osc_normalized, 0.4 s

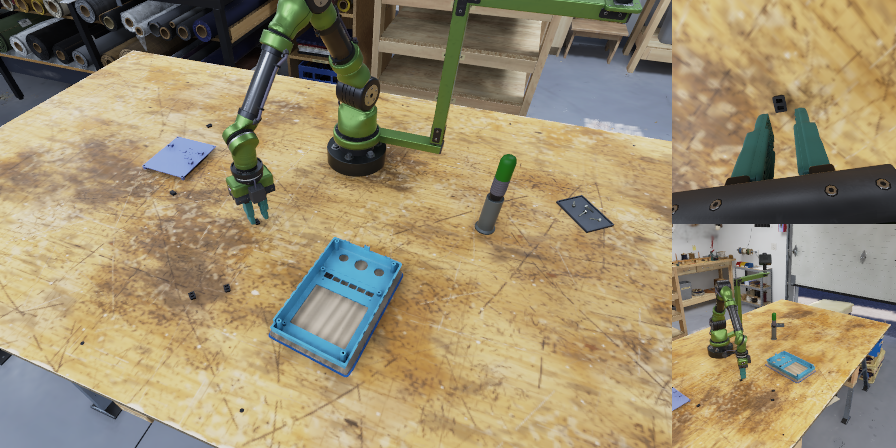R 342 -135 797, -1 0 -100, -80 61 1, 23. Camera 924 304 1481, -65 -26 -72, -36 93 -2

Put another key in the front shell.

[0.001, 0.000, -0.013, 0.000, 0.000, 0.000, 0.50]
